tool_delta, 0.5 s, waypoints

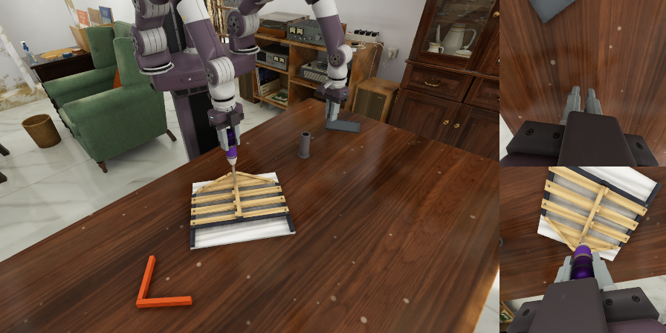R -86 464 697, 3 100 -3, -76 0 -65, 35. L 289 510 922, 1 100 -1, 50 -1 -87, 14. Base. Camera 1423, -3 63 78, 100 5 0

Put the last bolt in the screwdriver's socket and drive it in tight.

R500499506501500500465 B500500500
